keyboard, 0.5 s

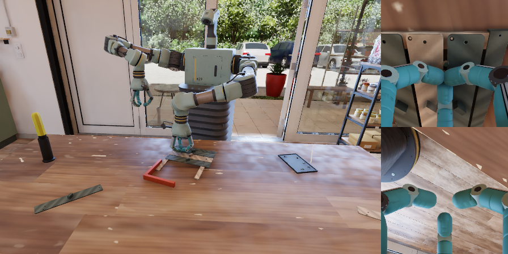R -255 338 1092, 0 100 0, -100 0 2, 21, tips 0 -19 133, 16 9 132, -16 10 133. L -35 495 892, 0 100 -1, -19 1 98, 1, tips 0 7 133, 8 -4 133, -8 -4 132. Base. Camera 511, 1 38 92, 100 -2 0

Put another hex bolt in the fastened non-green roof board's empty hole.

L> f4 s1 e1 x1
